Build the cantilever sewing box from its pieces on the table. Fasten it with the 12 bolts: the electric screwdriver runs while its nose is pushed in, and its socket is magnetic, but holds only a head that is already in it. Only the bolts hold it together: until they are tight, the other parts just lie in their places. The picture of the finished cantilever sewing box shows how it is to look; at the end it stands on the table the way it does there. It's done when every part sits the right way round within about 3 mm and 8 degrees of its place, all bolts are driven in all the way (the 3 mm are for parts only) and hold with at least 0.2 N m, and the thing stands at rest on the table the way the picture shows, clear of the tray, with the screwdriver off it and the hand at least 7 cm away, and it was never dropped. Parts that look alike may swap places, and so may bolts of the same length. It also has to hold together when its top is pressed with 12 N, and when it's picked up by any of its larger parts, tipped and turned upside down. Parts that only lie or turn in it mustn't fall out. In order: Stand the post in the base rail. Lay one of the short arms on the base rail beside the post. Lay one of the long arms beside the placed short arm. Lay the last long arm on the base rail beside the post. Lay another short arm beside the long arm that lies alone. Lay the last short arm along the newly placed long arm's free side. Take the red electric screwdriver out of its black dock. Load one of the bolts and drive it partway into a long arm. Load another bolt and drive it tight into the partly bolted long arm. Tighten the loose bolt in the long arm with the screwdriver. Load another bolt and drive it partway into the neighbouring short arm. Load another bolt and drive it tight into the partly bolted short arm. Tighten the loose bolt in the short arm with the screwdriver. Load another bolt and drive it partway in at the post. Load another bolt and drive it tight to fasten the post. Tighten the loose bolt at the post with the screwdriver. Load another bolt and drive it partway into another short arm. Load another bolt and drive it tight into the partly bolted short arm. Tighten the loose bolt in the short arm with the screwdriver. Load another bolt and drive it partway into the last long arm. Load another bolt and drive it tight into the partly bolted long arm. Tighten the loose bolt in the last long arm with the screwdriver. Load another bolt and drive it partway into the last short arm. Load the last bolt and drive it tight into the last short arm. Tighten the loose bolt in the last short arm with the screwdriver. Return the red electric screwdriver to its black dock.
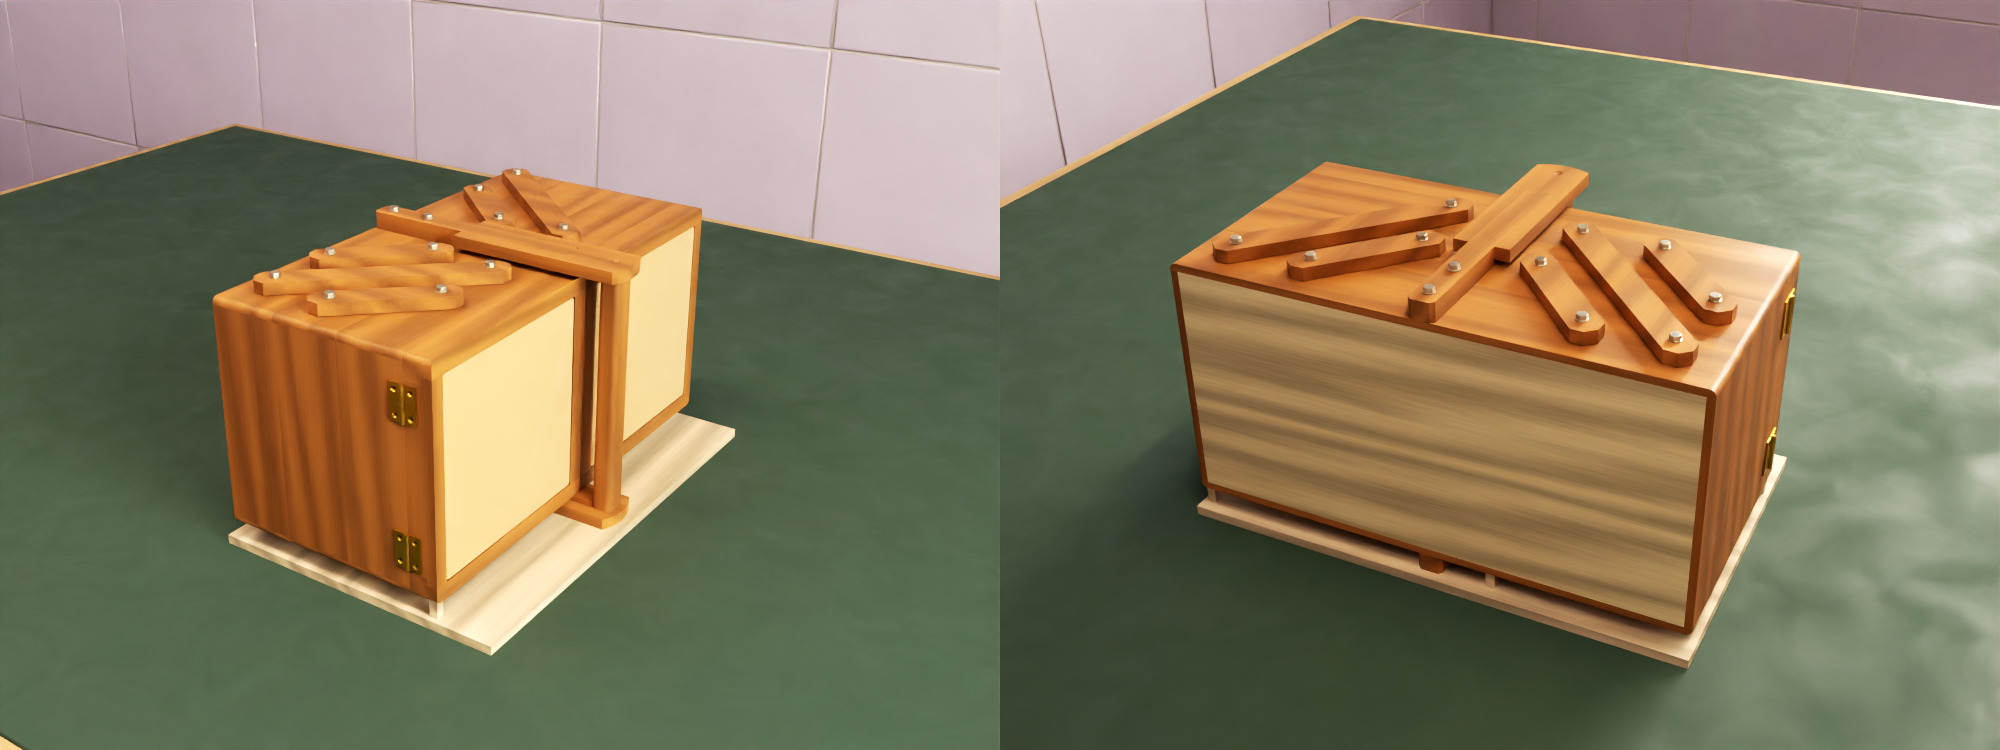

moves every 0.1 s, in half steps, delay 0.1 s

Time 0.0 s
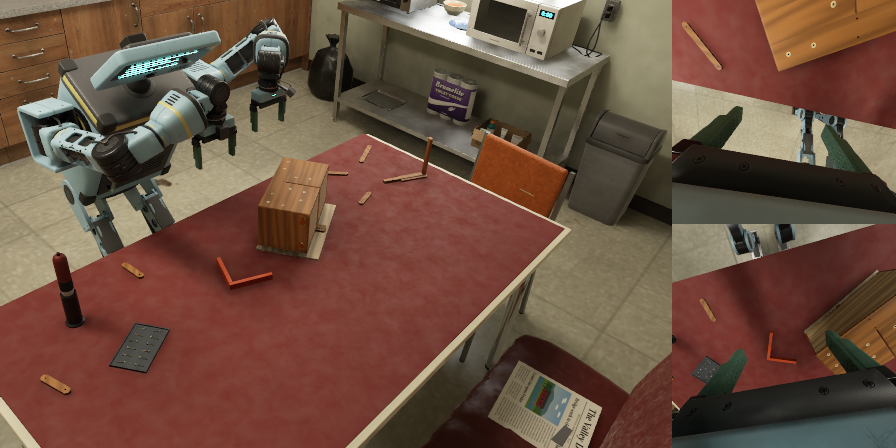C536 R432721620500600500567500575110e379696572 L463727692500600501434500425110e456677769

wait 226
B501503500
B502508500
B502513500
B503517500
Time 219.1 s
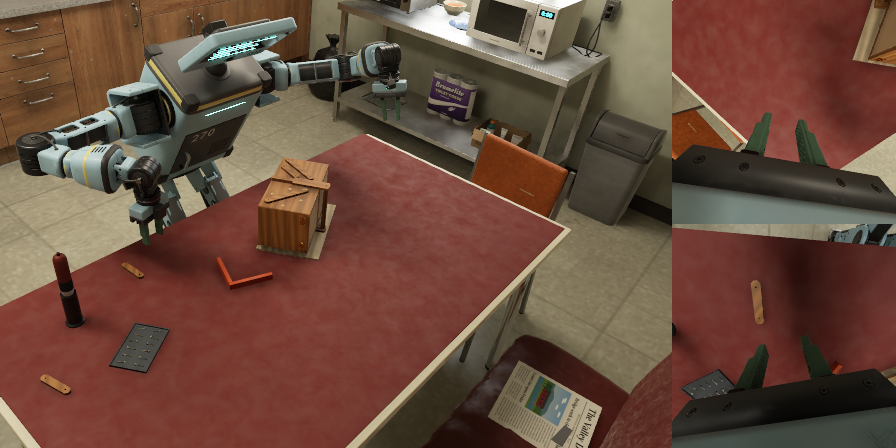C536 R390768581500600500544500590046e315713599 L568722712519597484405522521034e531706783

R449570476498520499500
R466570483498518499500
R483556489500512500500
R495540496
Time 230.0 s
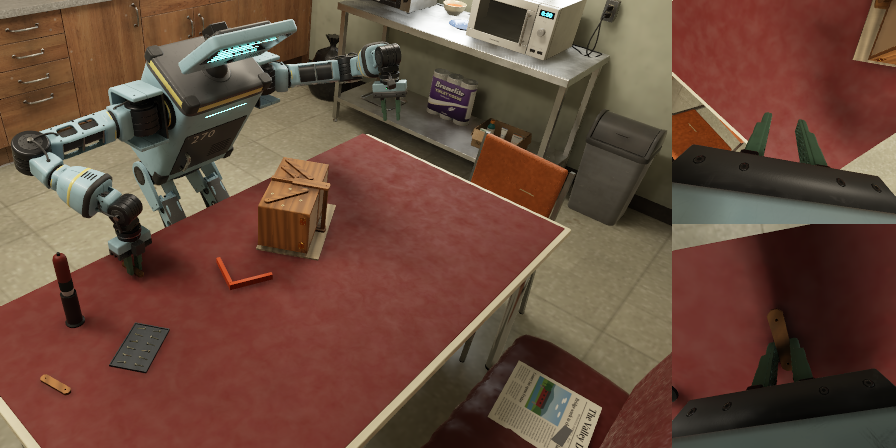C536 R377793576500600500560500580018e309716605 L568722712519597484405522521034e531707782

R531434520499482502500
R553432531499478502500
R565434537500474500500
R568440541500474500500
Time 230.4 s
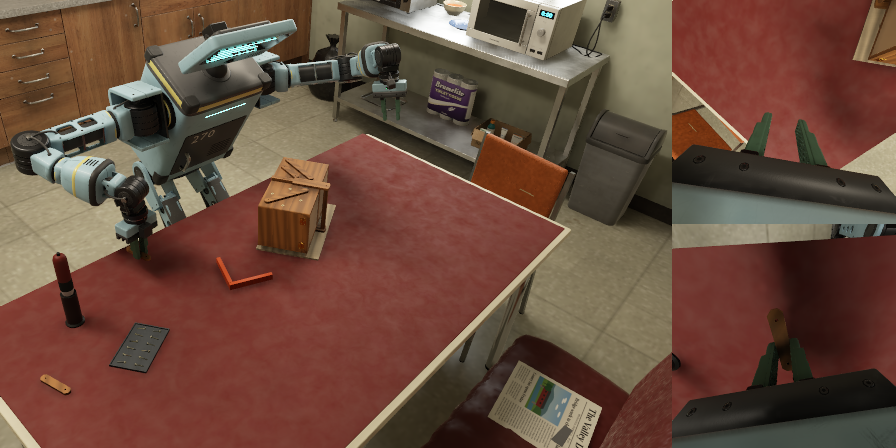C536 R384779581500600499550501587018e311715603 L568722712519597484405522521034e531707782

R568446541502478501500
R572448540502478501500
R578448538500478500500
R580448539501478498500e580468458
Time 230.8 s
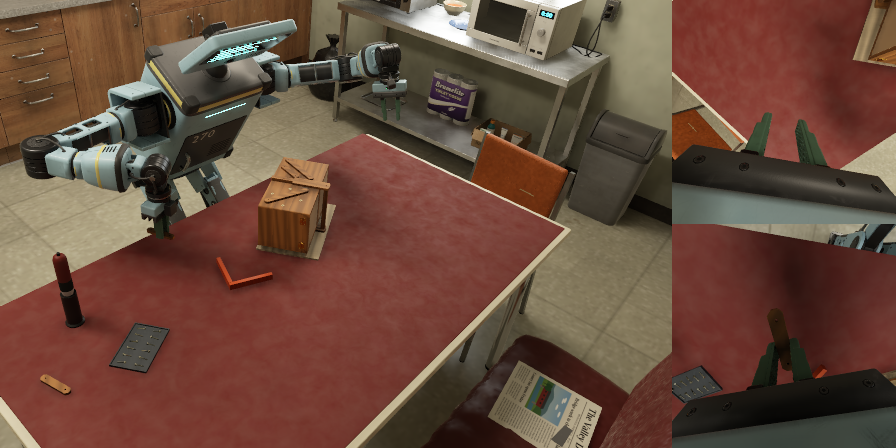C536 R399766589500600499533501594018e322712593 L568722712519597484405522521034e531707782

R578448542501478498500 Le500500500
R579450545500478500500e589462467
R579454545502478501500
R584452543500476500500
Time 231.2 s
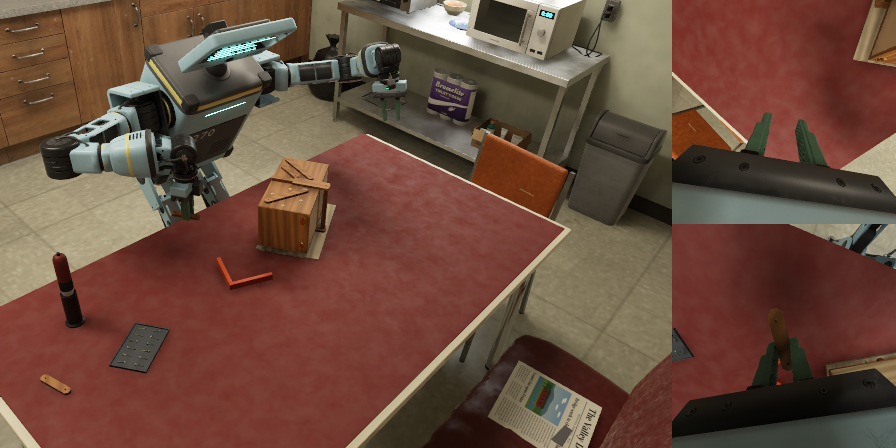C536 R414756597500600499519501598018e341705585 L568722712519597484405522521034e531707782

R583458542500478500500e597462487
R579458545501478498500
R579460547501478498500
R583462546501476498500e597466509
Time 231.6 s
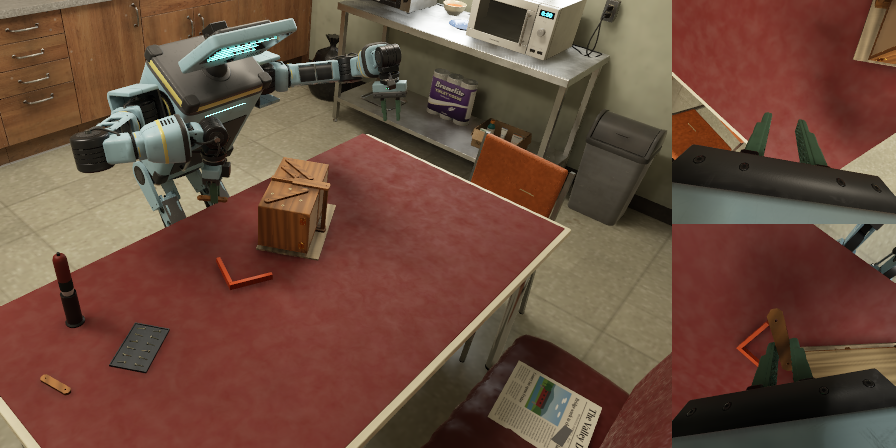C536 R435745608500600499499501600018e363697582 L569722712519597484405522521034e531707782

R587466548500476500500
R585472551500476500500
R585482553500476500500
R587488554501474498500e592484533
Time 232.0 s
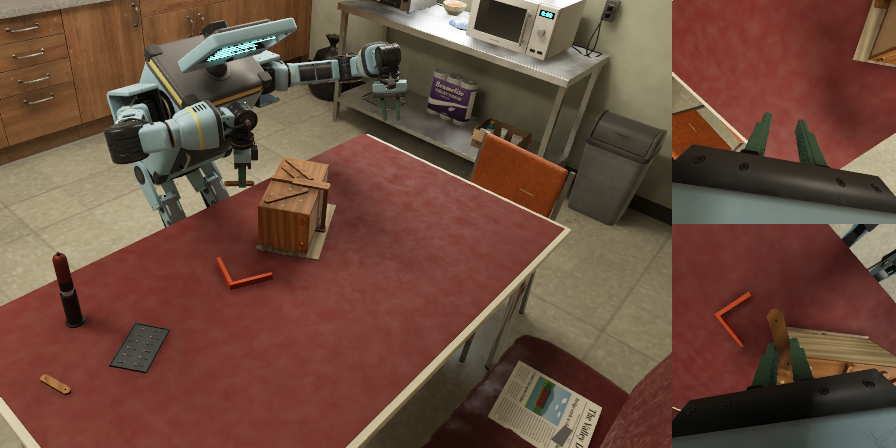C536 R453738619500600499481500598018e385690585 L568722712519597484405522521034e531707782

R587498554501472498500
R585508553501470498500
R577528546501470498500
R559548531498474499500
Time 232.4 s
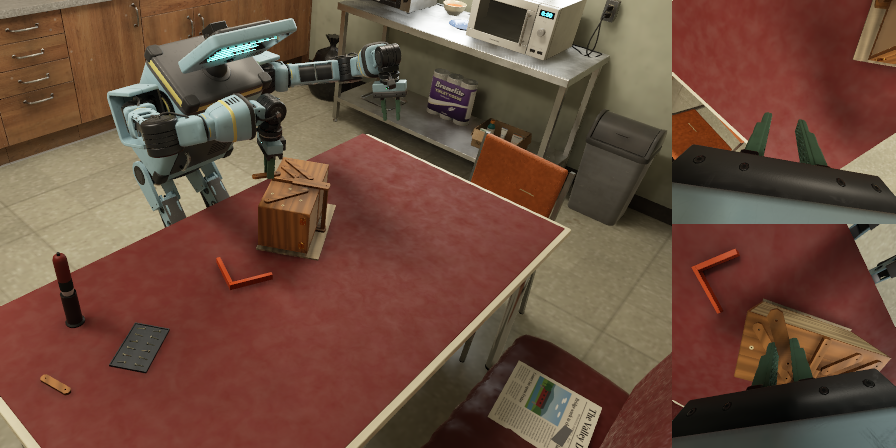C536 R472737631500600500461500592018e406689593 L568722712519597484405522521034e531707782

R535550515498482499500e533522515
R513542505501490498500
R501524498
R496512499
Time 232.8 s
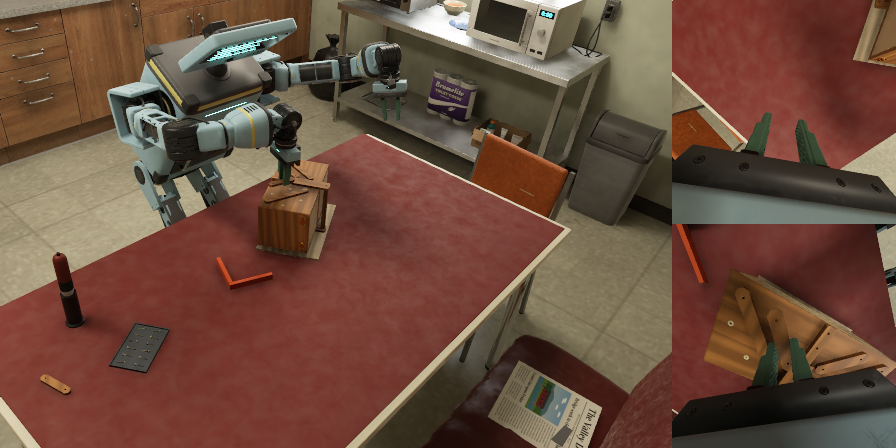C536 R481746636500600499448501585018e414694597 L569722712519597484405522521034e531707782

R500502500
hold
hold
hold
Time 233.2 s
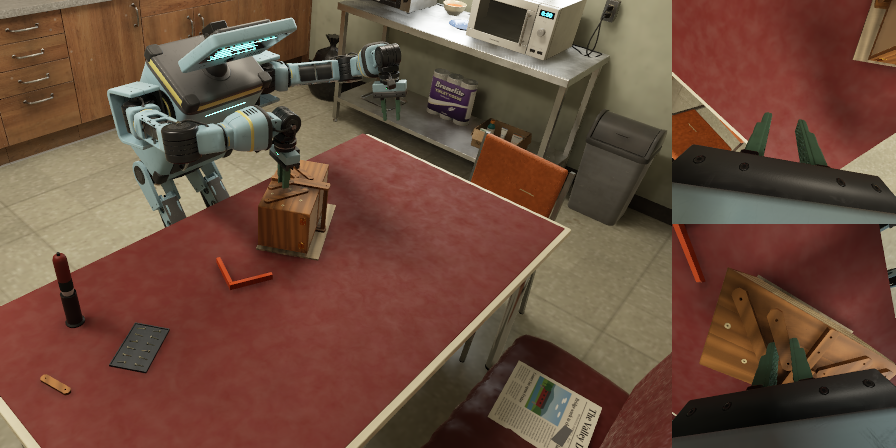C536 R481748636500600500448500585018e414695596 L568722712519597484405522521034e531707782

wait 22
R501504498
R499508497
R499512497
R500512500
R500512500
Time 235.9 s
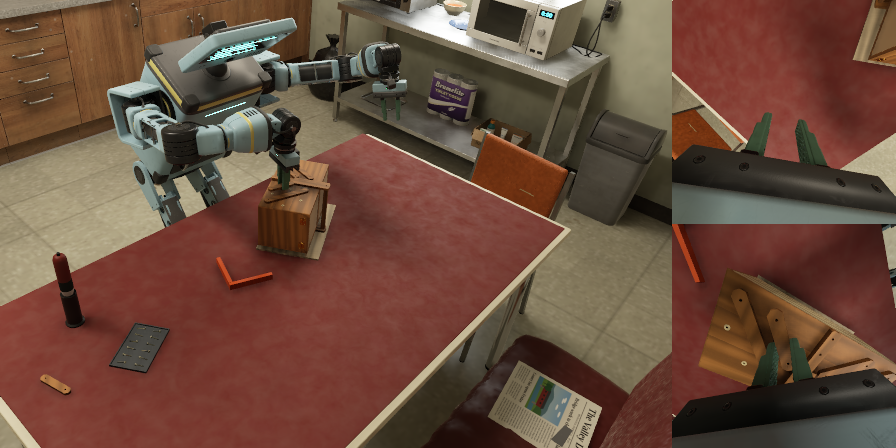C536 R480749635500600500448500585018e414696596 L568722712519597484405522521034e531707782

R499510502
R499510502
R500510500
R500512500
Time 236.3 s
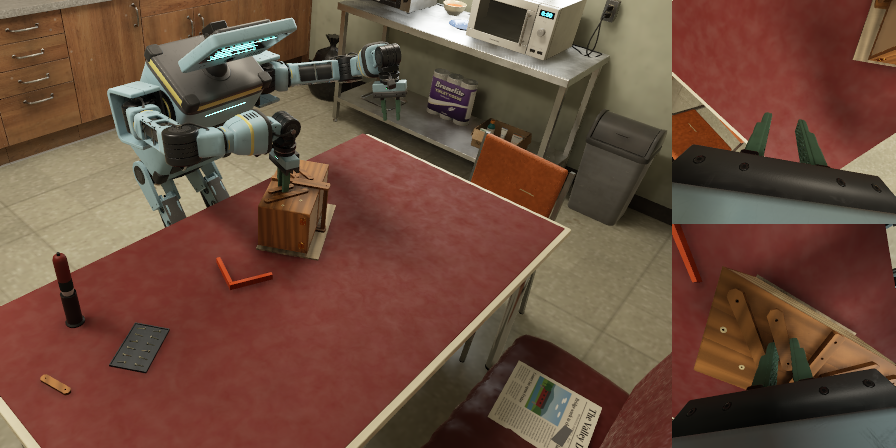C536 R480752635500600500448500585018e414697596 L568722712519597484405522521034e531707782

R500510500
R500500500
hold
hold
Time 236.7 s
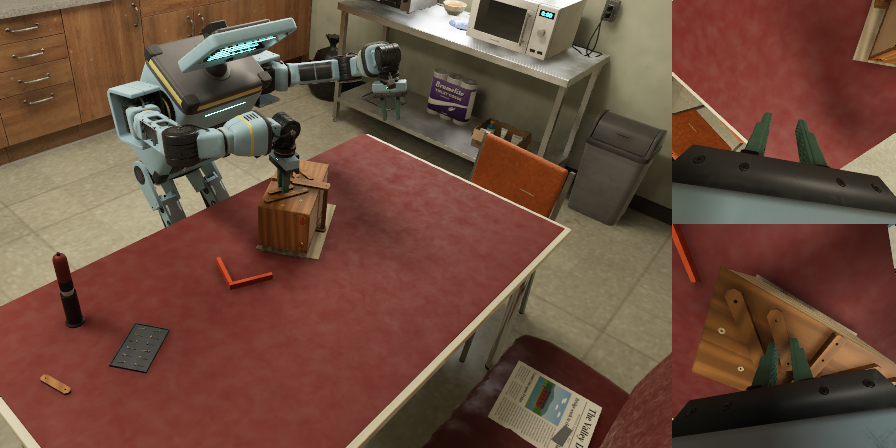C536 R480752635501600500448501585018e414698596 L568722712519597484405522521034e531707782

hold
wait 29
R500500500499498502500
R503502499
hold
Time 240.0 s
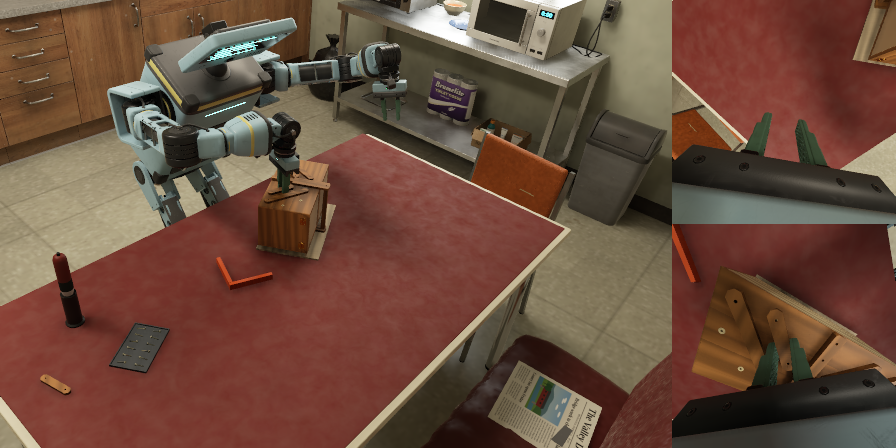C536 R480752635500600500447500585018e414698596 L568722712519597484405522521034e531707782

R501502498
hold
hold
R500502500500500500500
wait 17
R500502500500500500515
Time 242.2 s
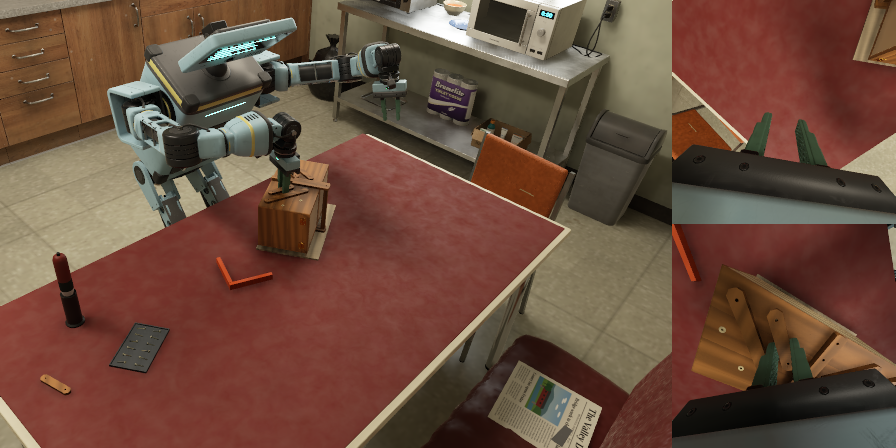C536 R481752635500600500447500585018e414698596 L568722712519597484405522521034e531707782

R500502500500500500505
hold
hold
hold
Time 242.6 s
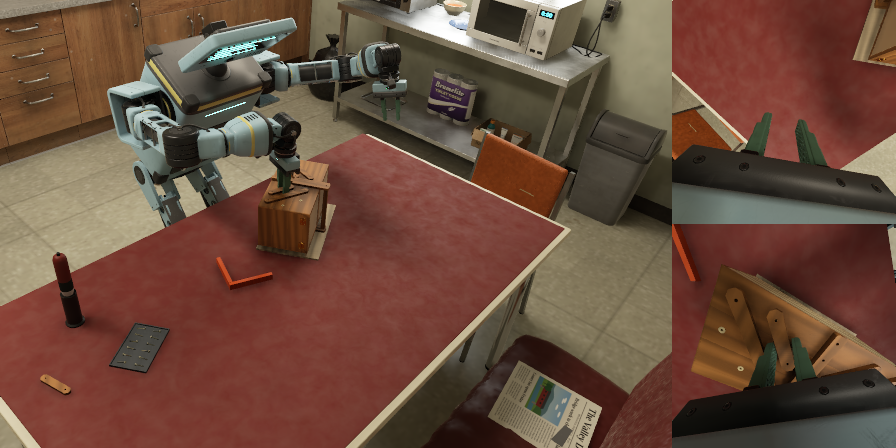C536 R481753635500600500447500585023e414698596 L568722712519597484405522521034e531707782

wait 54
R501500498
R501492498
R499480497
R499462497
R501448498
R501454498
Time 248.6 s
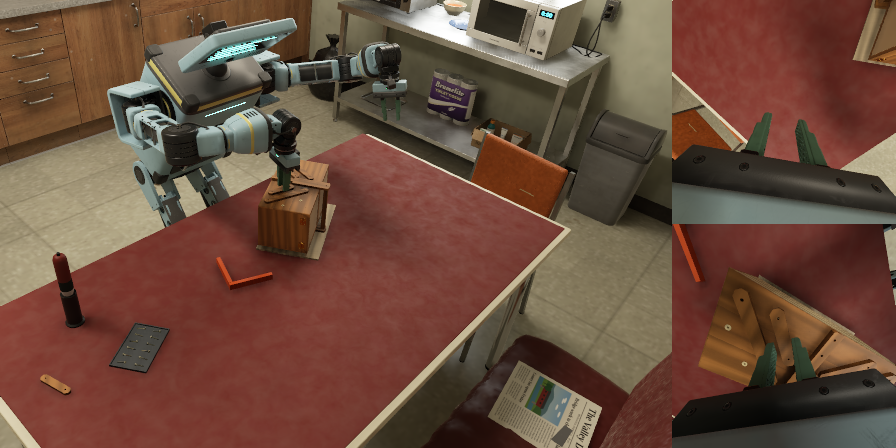C536 R481748635500600500447500585023e414696596 L568722712519597484405522521034e531707782

R500468500
R500482500
hold
hold
